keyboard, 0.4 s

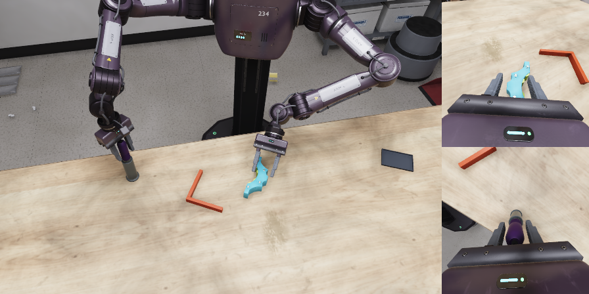R -321 960 736, 14 98 -11, -63 1 -77, 44. L 146 1040 713, -28 56 -78, -94 0 34, 54. Base. Camera 1108, 0 79 62, 100 0 0

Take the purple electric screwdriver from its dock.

R> d1 f4
